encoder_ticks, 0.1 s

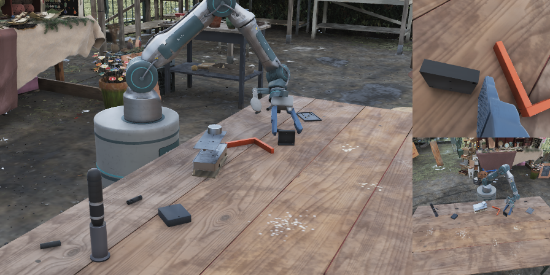R joints -37 42 104 -51 59 -41, 538 171 50, 27 -63 -72, -91 -41 2, 79. Torso joints 77. Base. Camera 1203 -1580 703, -46 82 -34, 87 49 1
1630,2526,3226,1467,2725,1583,79,77,0,0,2048

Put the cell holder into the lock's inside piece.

1669,2495,3237,1543,2649,1486,79,77,0,0,2048
